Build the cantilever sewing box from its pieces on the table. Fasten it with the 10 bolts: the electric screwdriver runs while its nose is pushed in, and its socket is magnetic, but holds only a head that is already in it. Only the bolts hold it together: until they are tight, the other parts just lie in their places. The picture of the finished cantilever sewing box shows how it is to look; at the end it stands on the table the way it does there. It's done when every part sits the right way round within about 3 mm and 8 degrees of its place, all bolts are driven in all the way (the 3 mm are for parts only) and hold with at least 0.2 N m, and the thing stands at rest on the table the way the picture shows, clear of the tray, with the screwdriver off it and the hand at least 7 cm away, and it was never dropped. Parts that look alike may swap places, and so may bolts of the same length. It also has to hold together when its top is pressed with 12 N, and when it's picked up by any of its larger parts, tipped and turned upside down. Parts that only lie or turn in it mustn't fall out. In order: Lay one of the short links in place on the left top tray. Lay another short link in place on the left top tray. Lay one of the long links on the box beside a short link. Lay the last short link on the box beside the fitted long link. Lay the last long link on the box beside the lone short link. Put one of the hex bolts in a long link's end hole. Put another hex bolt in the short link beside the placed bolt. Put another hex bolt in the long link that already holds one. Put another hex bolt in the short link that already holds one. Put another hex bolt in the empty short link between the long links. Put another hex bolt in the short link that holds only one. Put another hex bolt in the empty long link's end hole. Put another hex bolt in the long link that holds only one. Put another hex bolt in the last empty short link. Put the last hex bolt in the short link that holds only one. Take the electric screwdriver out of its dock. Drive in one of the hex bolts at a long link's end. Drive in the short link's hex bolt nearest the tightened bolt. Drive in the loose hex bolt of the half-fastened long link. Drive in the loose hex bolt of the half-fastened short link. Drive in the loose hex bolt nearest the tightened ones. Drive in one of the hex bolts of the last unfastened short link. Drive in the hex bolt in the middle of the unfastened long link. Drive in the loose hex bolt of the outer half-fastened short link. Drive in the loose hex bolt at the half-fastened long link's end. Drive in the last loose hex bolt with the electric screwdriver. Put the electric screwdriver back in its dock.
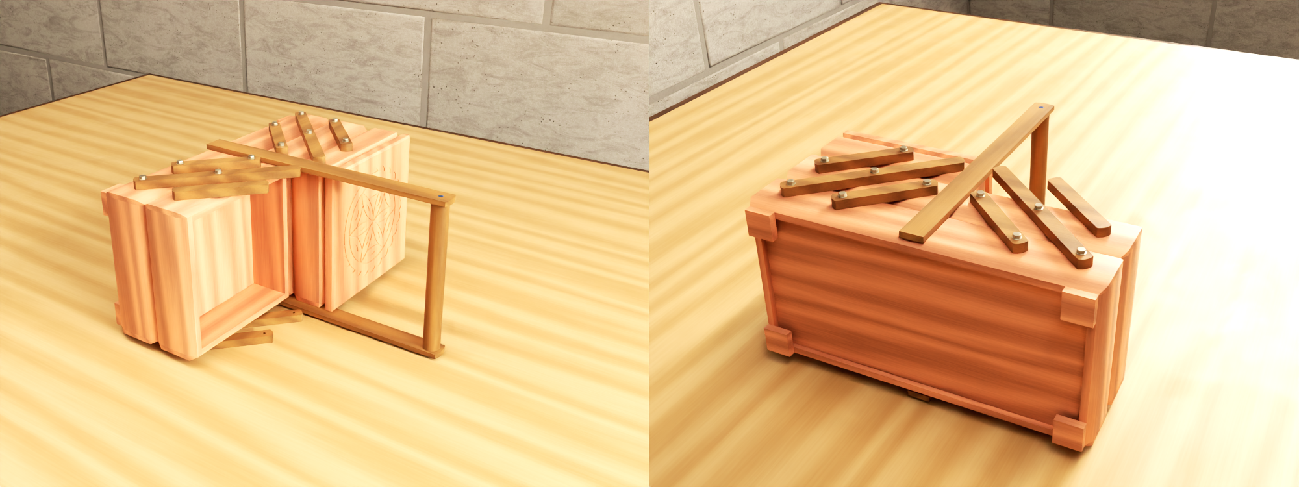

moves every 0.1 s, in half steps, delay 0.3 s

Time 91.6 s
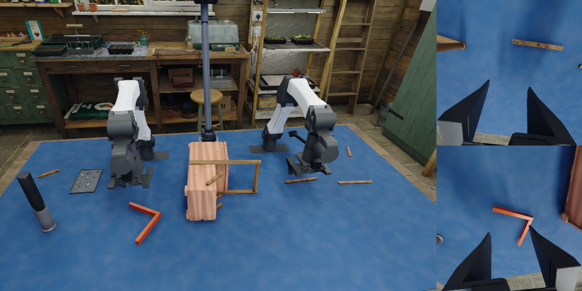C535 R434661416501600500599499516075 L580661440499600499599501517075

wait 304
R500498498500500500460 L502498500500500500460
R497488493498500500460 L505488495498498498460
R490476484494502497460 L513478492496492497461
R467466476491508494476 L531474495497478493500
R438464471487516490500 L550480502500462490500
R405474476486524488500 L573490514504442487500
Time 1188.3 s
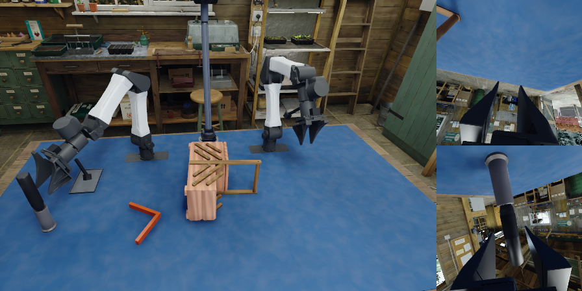C535 R364656399458534416590507458060 L587638456517581444596499528040

hold
hold
hold
hold
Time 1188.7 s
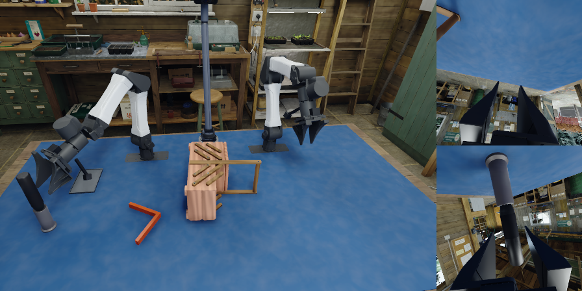C535 R364656400458534416590507458060 L587638456517581444596499528040

hold
hold
hold
hold
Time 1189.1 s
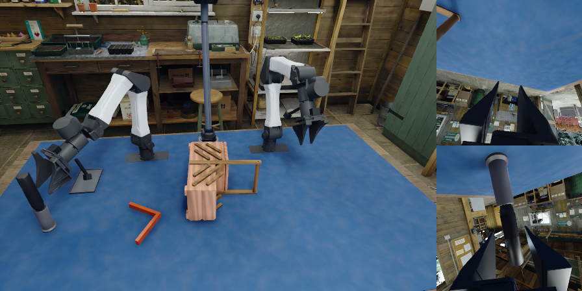C535 R364656400458534416590507458060 L587638456517581444596499528040

done
